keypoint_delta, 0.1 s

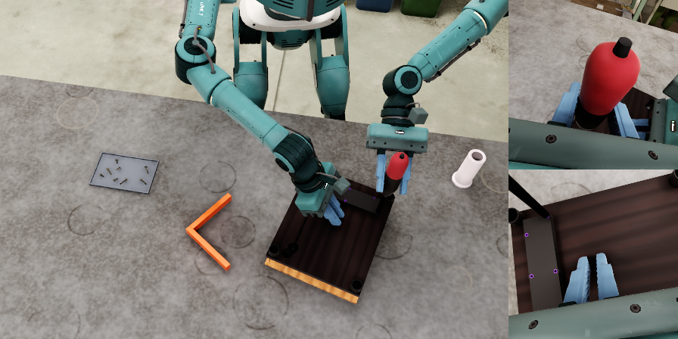R 184 1004 523, 50 83 -23, -41 -1 -91, 11. L 274 872 519, -11 50 -86, -99 0 12, 34. Base. Camera 1830, 0 84 54, 100 0 0

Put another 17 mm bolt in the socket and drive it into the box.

R501506499498502502498502502 L500505498524501498476501504 B500500500
